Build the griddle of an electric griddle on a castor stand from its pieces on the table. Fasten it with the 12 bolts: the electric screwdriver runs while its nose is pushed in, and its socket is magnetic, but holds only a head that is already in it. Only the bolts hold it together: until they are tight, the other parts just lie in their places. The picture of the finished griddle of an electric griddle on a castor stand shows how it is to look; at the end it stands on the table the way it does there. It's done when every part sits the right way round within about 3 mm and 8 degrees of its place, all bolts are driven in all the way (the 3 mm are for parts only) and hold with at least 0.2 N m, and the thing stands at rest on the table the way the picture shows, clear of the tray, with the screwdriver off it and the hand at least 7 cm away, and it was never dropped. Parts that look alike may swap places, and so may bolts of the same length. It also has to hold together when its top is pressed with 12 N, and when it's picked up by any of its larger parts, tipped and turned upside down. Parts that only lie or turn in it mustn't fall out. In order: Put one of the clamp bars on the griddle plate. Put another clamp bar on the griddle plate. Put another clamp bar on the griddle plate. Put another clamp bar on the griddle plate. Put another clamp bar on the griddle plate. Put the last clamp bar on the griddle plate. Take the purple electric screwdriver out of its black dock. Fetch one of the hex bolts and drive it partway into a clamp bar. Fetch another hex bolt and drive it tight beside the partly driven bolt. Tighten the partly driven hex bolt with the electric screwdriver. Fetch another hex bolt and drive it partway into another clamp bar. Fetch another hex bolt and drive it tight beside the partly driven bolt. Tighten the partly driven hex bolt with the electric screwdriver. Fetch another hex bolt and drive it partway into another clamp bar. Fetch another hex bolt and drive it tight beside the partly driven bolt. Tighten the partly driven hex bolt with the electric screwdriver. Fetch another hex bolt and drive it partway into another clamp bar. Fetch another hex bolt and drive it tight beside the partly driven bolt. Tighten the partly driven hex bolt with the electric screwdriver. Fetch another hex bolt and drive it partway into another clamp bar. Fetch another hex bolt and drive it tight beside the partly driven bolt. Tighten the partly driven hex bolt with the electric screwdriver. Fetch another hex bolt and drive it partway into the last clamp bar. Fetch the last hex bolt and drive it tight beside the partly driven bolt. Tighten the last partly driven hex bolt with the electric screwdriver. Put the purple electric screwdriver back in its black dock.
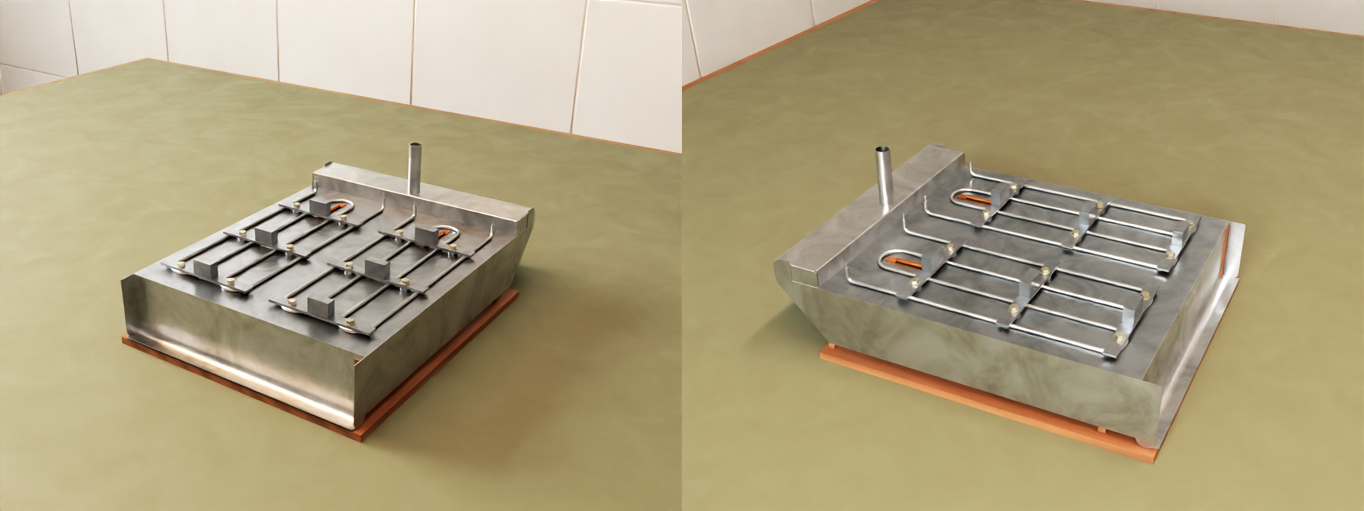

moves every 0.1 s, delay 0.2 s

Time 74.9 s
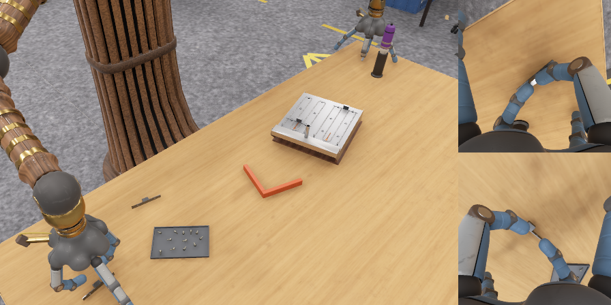C543 R422711369499600500565500576028t500476663i642500661m500524663r354500658e360617450 L653718643499600501544500590011t500515663i627500671m500484663r370500670e564620690

L497478498
L497469495500499500500
L496460493500498500500e503482506
L495454491499497500500m500505497
L494452490499496500500
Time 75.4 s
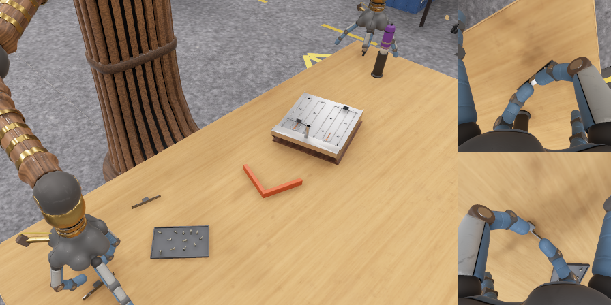C543 R422711369499600500565501576028t500476663i642500661m500524663r354500658e359618450 L652709642500600501543499590011t500515663i627500671m500484663r374500671e564616693

L494452486500495501500e507478502
L493454483500495501500
L492456478500494501500
L490459475499492501500e510482493
L487462471499490501500
